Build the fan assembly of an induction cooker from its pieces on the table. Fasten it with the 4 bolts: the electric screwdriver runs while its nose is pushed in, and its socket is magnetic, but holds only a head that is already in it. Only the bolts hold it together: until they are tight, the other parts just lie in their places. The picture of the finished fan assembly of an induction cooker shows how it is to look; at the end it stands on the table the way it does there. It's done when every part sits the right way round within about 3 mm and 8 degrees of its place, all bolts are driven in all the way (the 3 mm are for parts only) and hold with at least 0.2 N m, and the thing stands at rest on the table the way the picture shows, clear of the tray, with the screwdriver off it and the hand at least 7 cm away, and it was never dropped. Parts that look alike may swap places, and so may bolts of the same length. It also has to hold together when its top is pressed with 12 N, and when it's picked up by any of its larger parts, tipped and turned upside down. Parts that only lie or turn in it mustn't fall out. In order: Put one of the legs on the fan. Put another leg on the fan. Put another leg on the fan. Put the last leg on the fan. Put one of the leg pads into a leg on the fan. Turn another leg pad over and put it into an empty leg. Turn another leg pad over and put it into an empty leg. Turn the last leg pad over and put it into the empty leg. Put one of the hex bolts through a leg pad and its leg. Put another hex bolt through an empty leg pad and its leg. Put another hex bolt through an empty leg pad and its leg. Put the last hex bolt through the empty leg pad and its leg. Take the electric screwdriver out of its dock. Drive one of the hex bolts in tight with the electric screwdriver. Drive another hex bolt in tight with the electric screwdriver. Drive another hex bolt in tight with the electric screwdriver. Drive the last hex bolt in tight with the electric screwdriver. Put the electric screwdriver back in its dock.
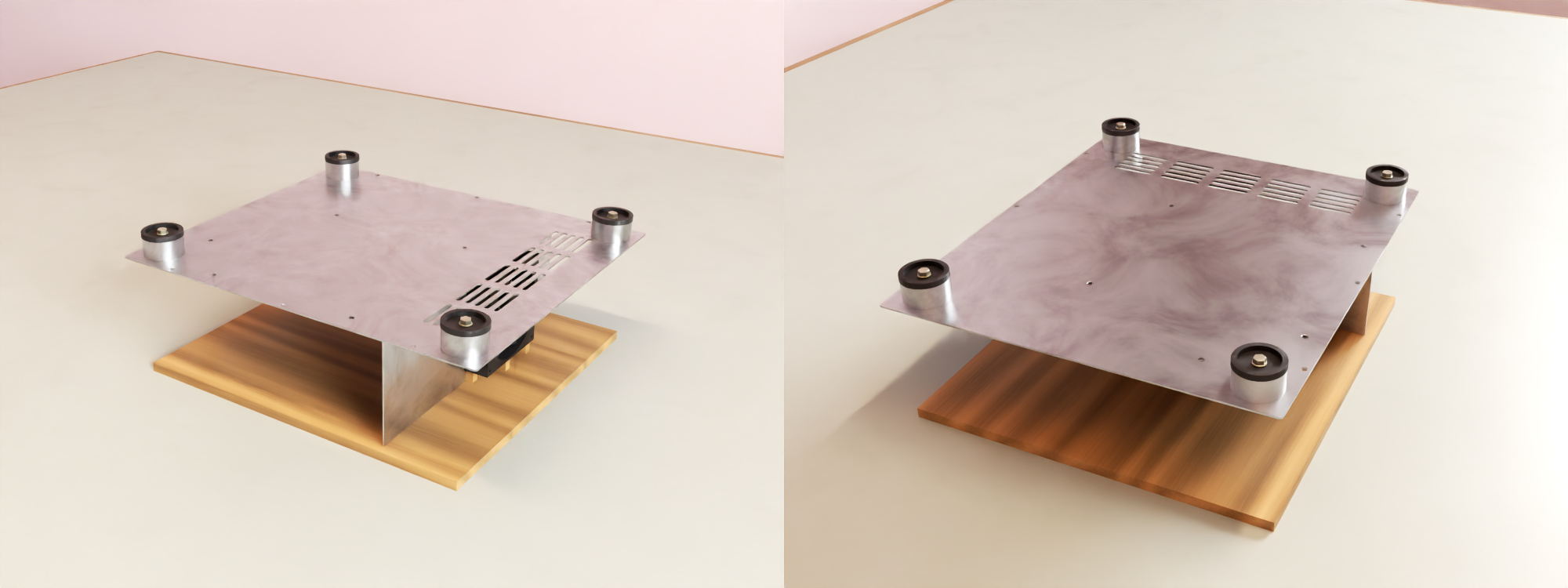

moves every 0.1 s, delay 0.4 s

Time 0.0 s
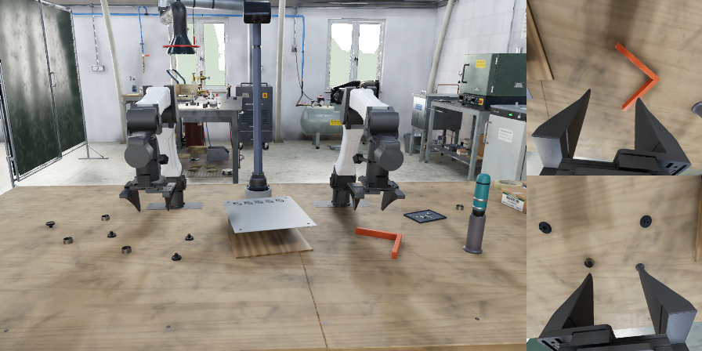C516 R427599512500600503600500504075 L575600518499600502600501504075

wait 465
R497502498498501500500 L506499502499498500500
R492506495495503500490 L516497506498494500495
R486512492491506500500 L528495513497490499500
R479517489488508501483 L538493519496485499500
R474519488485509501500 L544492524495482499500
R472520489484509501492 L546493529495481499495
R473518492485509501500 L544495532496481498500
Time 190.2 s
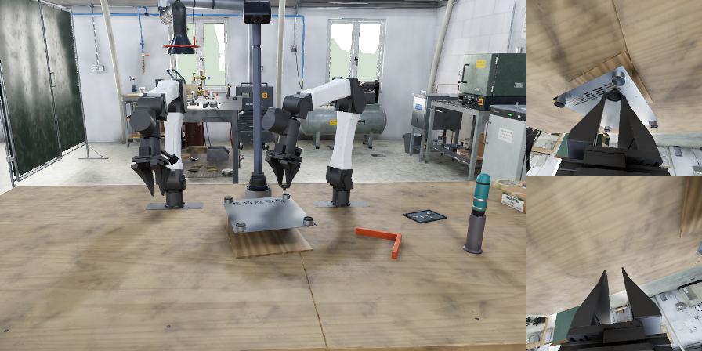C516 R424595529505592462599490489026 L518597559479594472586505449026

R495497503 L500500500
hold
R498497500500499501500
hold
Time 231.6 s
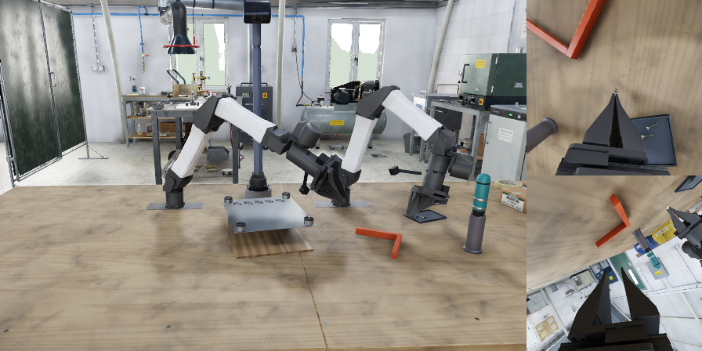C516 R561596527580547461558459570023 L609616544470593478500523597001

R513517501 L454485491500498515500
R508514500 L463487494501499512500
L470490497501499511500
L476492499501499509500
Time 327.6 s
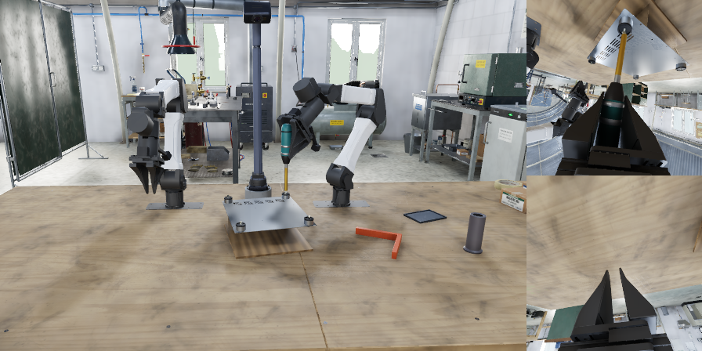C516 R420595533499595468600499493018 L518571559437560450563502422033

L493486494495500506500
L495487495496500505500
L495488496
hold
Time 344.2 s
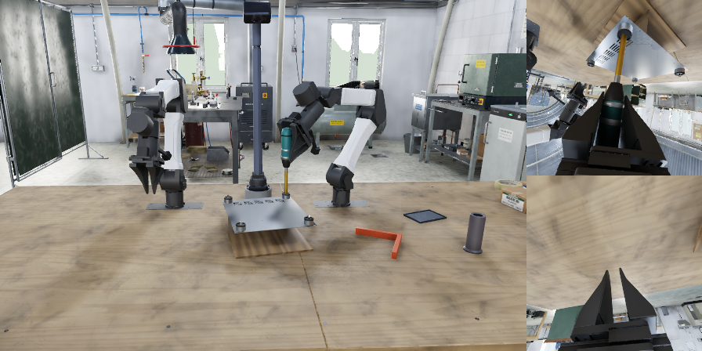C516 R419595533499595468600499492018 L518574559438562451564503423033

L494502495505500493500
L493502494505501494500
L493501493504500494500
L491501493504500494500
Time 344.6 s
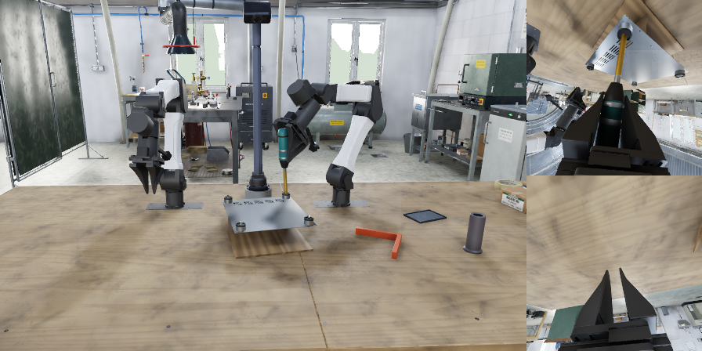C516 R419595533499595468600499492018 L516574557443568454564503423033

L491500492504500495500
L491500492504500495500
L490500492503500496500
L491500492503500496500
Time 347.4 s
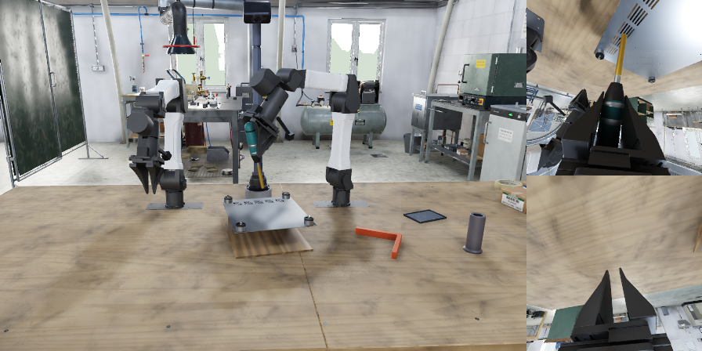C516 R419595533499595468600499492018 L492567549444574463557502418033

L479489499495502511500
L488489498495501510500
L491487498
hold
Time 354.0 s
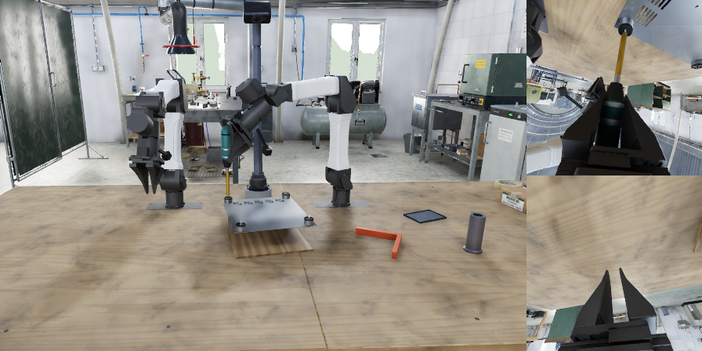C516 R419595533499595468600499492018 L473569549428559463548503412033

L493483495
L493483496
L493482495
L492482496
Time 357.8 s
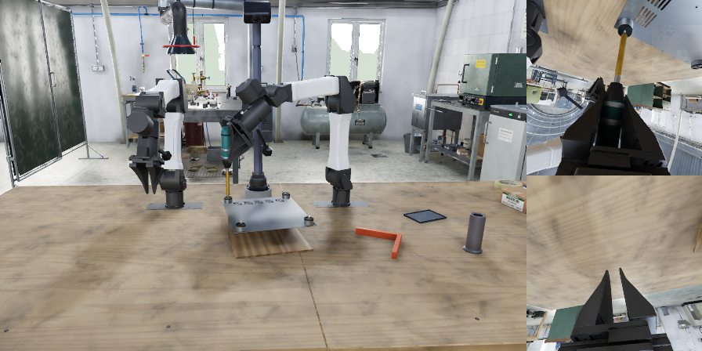C516 R419595533499595468600499492018 L473570549428559463548503412033

L492482494
L493482495
L493482496
L493481495
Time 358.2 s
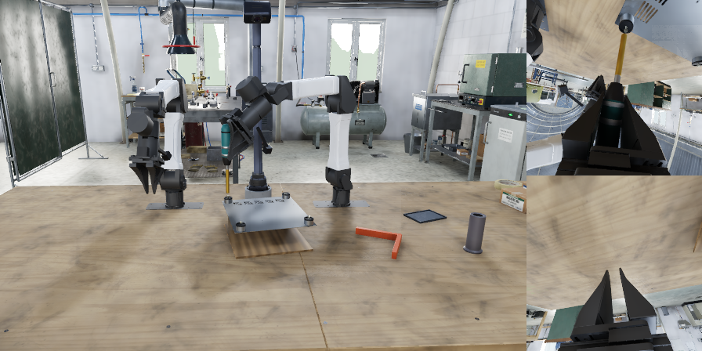C516 R419595533499595468600499492018 L473569549428559463548503412033

hold
L492478494
L492479495
hold
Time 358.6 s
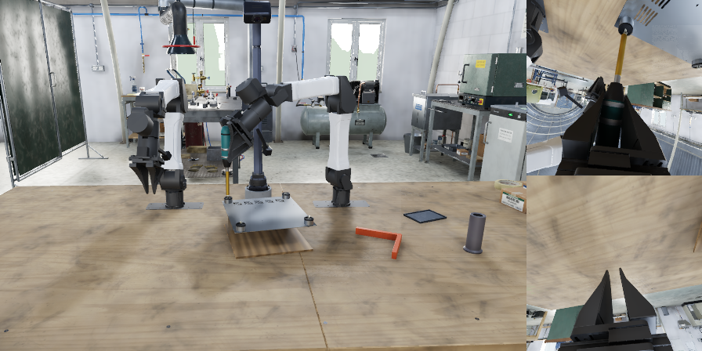C516 R419595533499595468600499492018 L473570549428559463548503412033

L492480495
L492480495496500508500
L494481496496500507500
L494482497
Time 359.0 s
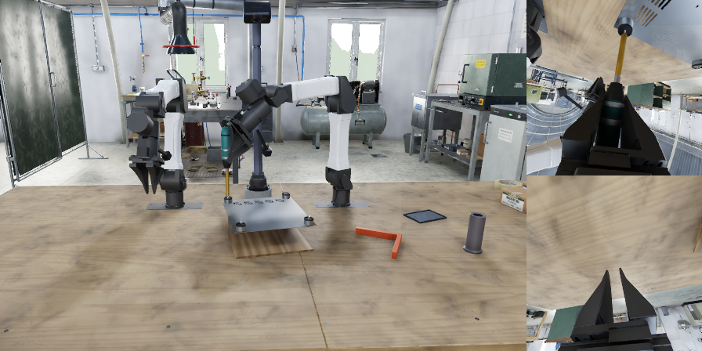C516 R419595533499595468600499492018 L473571549428559463548503412033

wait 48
L495485497497500505500
L497489498498500503500
L500497500500500501500
L504506502502500497500
L511522506505500492500
L519541511508500485500
L525554514511500481500
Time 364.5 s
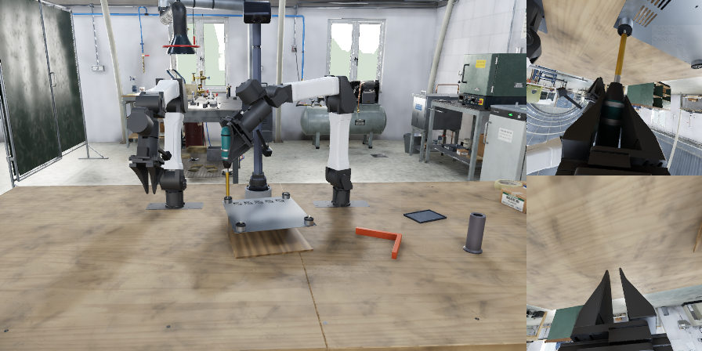C516 R419595533499595468600499492018 L473571549429559463548503412033

L532565516513500476500
L536571520515500474500
L539572520516499472500
L540572520
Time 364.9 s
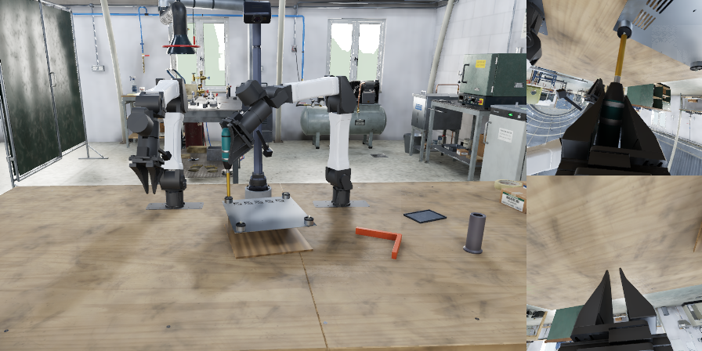C516 R419595533499595468600499492018 L474572549429560463548503412033

hold
L538569520
L536566518515499473500
L535565517514499474500
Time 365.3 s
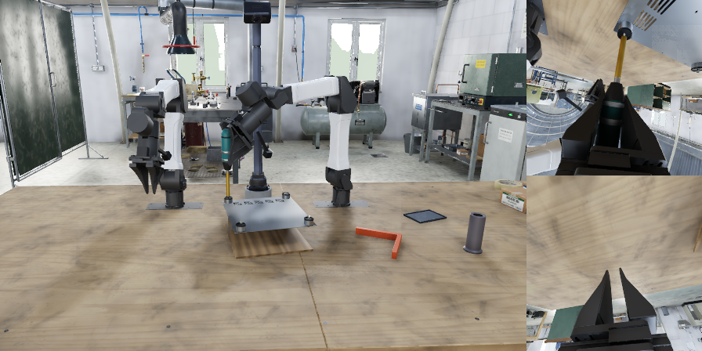C516 R419595533499595468600499492018 L474573549429561464548503412033

hold
L535565518
hold
hold
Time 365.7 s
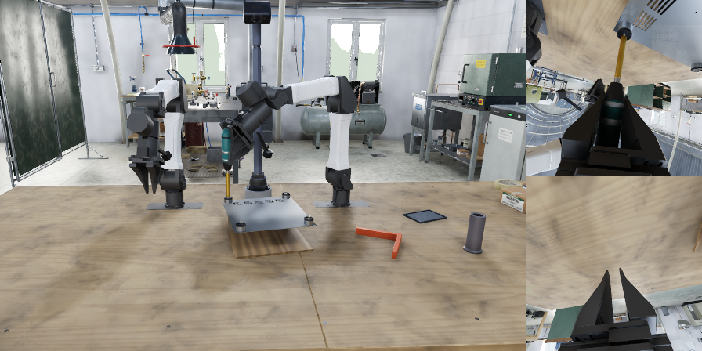C516 R419595533499595468600499492018 L473573549429560463548503412033

L536565517
L537568519515499472500
L539571520516500471500
L540571519
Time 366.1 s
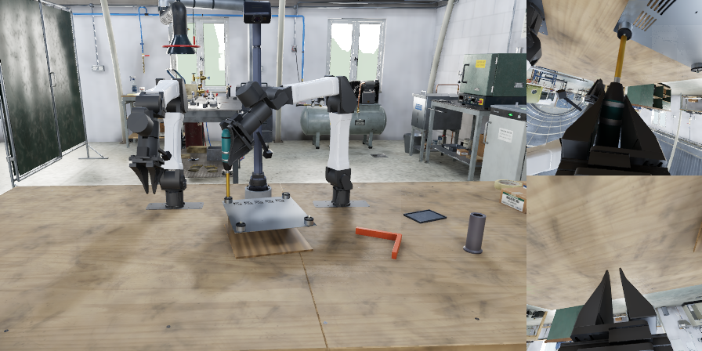C516 R419595533499595468600499492018 L473573549429560463548503412033

hold
hold
hold
L539571520
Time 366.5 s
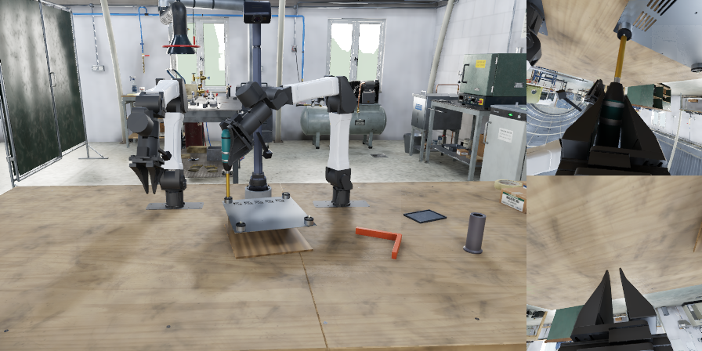C516 R419595533499595468600499492018 L474574549429561464548503412033

hold
hold
hold
L539571520
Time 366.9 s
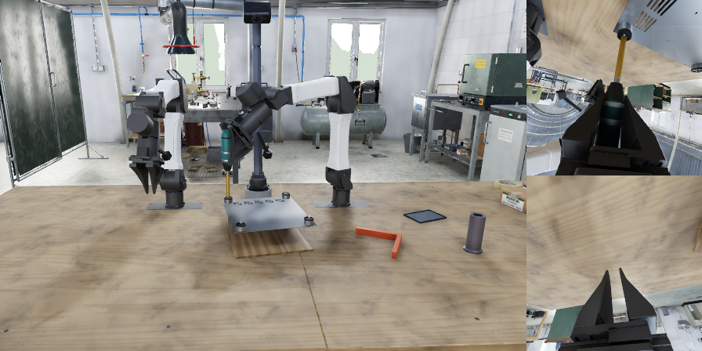C516 R419595533499595468600499492018 L473574549429561464548503412033

hold
L539571520
hold
hold
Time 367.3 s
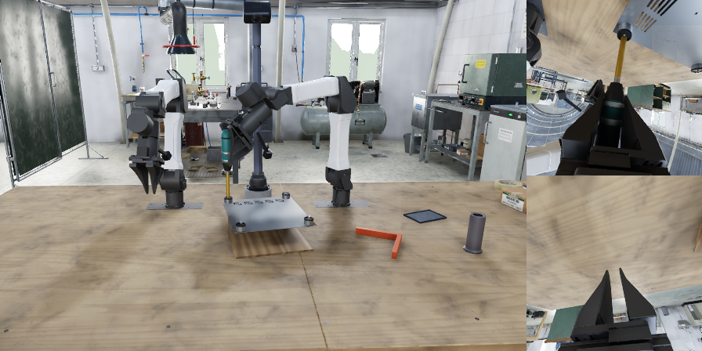C516 R419595533499595468600499492018 L473574549429561464548503412033

hold
L537567519515499473500
L535565518514499474500
L535565518
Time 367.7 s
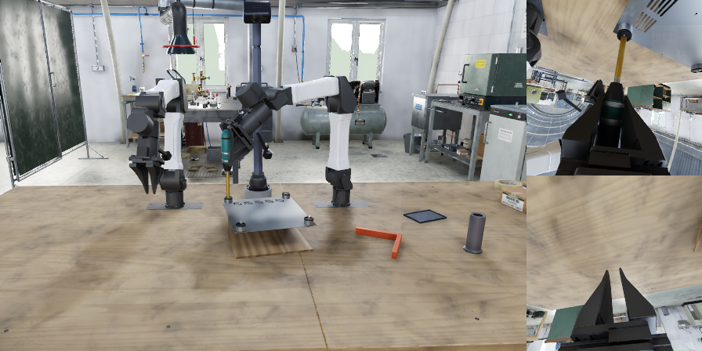C516 R419595533499595468600499492018 L473574549429561464548503412033

hold
hold
hold
hold
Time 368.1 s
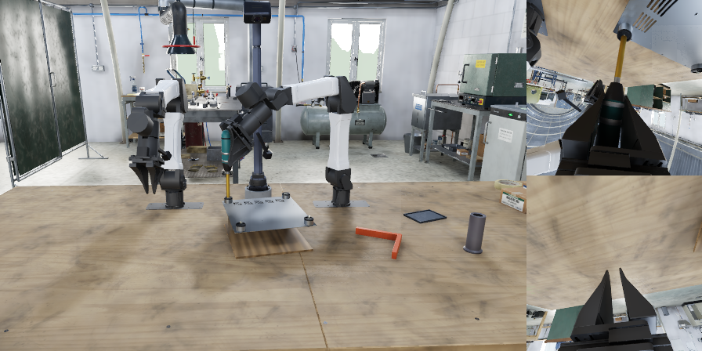C516 R419595533499595468600499492018 L473574549429561464548503412033

L537566519
L539569520515499472500
L540570520
L540570520
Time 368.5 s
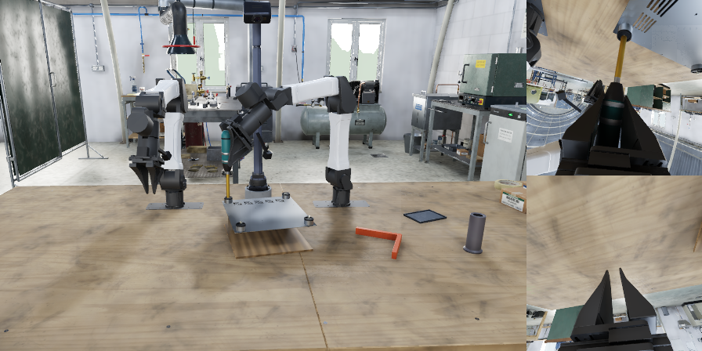C516 R419595533499595468600499492018 L473574549429561464548503412033

L539570521515500472500
hold
L539570520
hold
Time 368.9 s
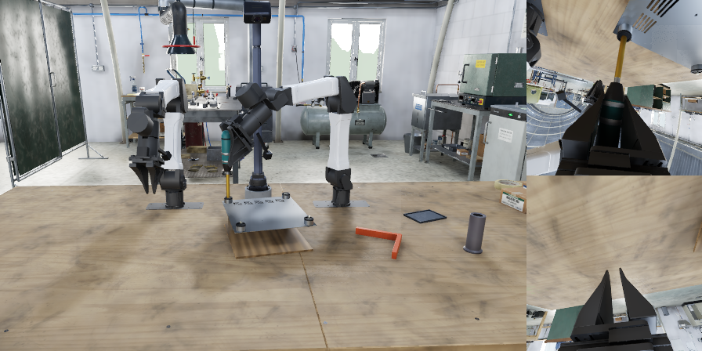C516 R419595533499595468600499492018 L473574549429561464548503412033

hold
hold
L540570520
hold
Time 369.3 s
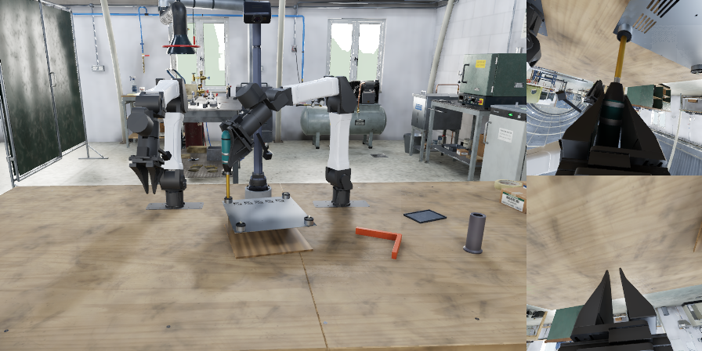C516 R419595533499595468600499492018 L473575549429561464548503412033

L539570521
hold
L540570520
hold
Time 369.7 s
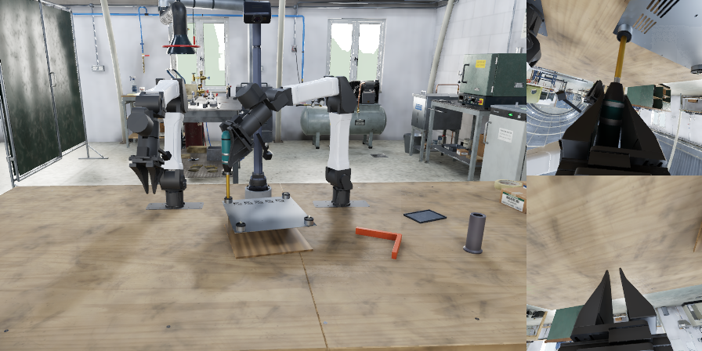C516 R419595533499595468600499492018 L473575549429561464548503412033

hold
hold
hold
hold
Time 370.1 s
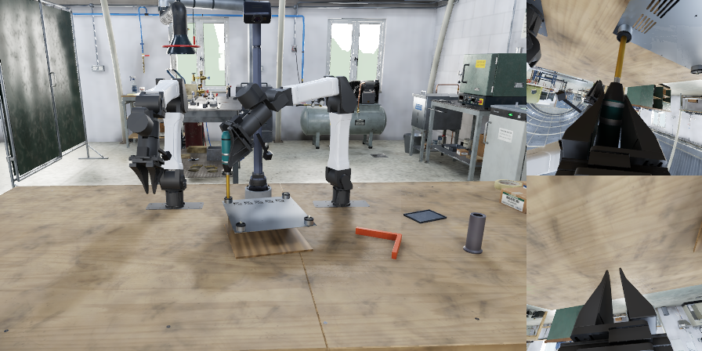C516 R419595533499595468600499492018 L473575549429561463548503412033

hold
hold
L540571521
hold
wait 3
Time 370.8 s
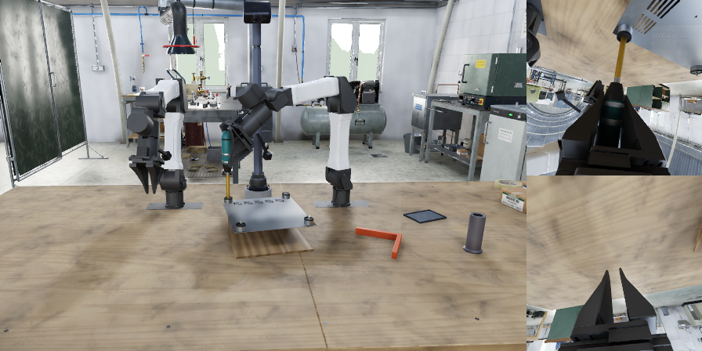C516 R419595533499595468600499492018 L473575549429561463548504413033

hold
hold
hold
L538569520
L536566518514500473500
L535565518514500474500
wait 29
L535565518
L531559516512500476500
L526551513510500480500
L521541509509500483500
L515530508506501487500
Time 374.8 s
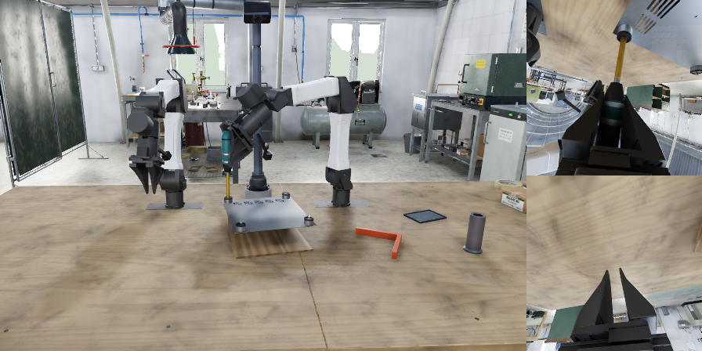C516 R419595533499595468600499492018 L473575549429560463548504413033

L512523506504501492500
L512518505502500496500
L512516506500500498500
L513517506500501498500
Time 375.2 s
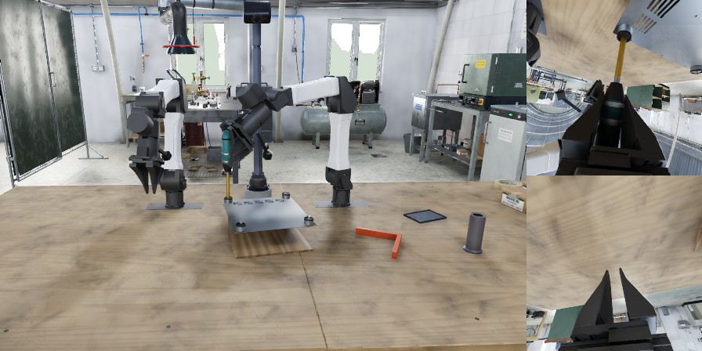C516 R419595533499595468600499492018 L473574549429560463548504413033

L513518506500500498500
L513518507500501499500
L514519506499500500500
L514519508499500500500
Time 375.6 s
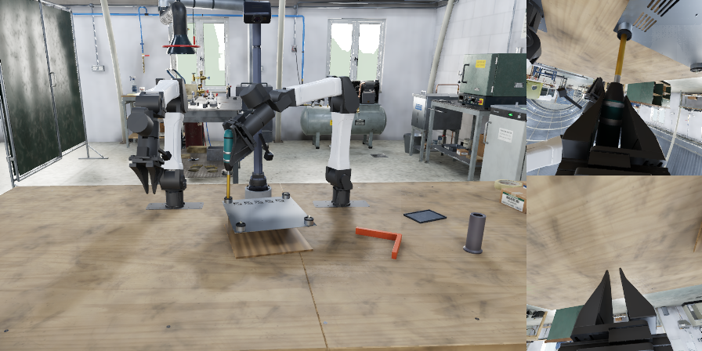C516 R419595533499595468600499492018 L474573550426556462549504413033

L514519506499500500500
L514519506499500501500
L513519507499500501500
L513519507499500501500
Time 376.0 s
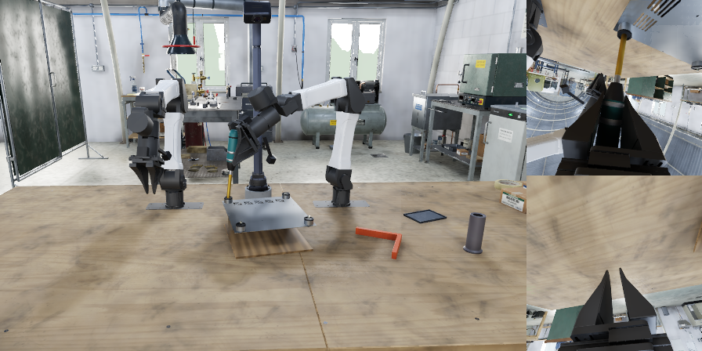C516 R419595533499595468600499492018 L476573551422548460548504412033

L513519506499500500500
L512519506499500500500
L512519505499500500500
L511519505499500501500
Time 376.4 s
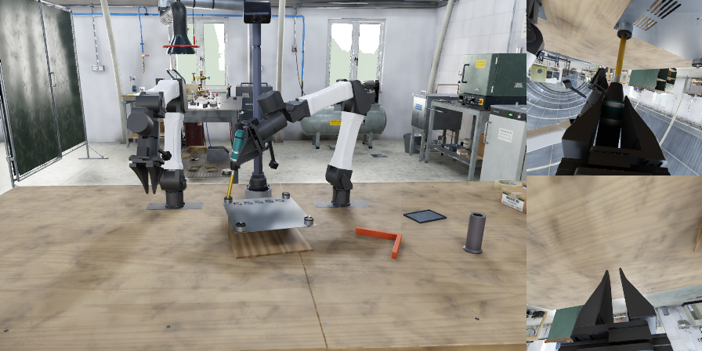C516 R419595533499595468600499492018 L479573552418537457548504412033

L510518505499500500500
L508517503500500499500
L504506501499500500500
L500493500498501502500
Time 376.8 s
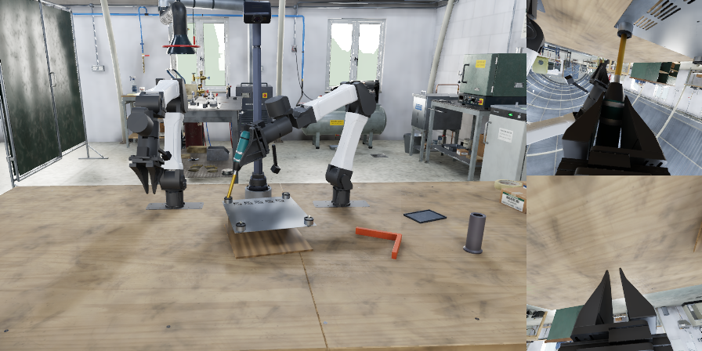C516 R419595533499595468600499492018 L482574554415528456547504412033

L497484497497500505500
L494476497495500507500
L493470496494500508500
L492465495494500510500
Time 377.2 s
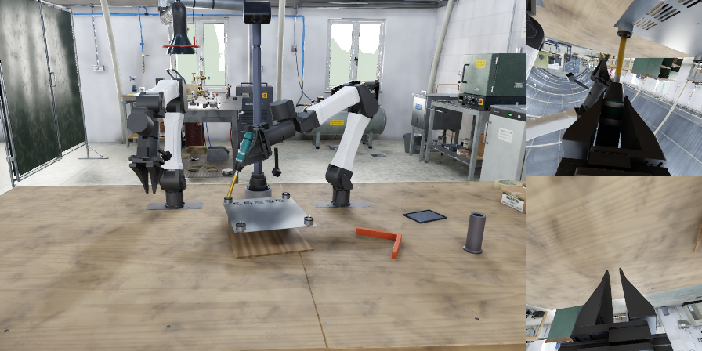C516 R419595533499595468600499492018 L483574554414525455547504412033

L492461495
L492458496
L493457497493500511500
L494459497
L494457493494499510500
L492453488495498509500
L489449477496496507500
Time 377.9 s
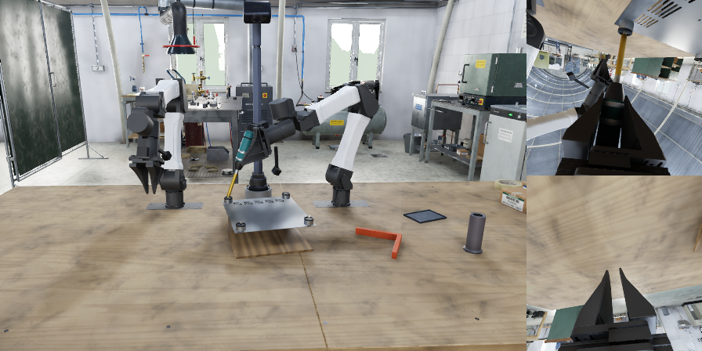C516 R419595533499595468600499492018 L482571554414524455547504412033

L487449464497493505500
L487451452498491502500
L487454446499490501500
L490458441500489500500
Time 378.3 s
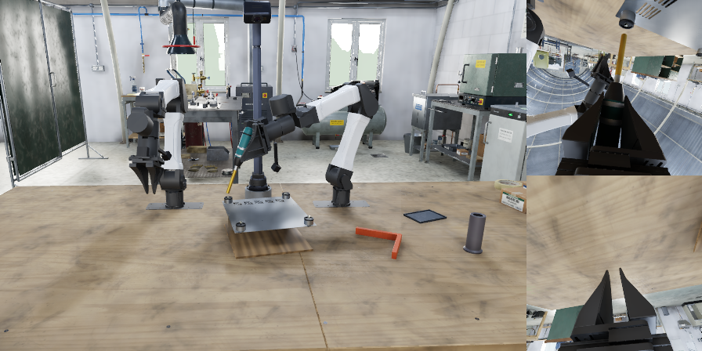C516 R419595533499595468600499492018 L481568552415525454548504413033

L494463439500489500500
L498468438501488499500
L502473437501488499500
L506477439501489499500
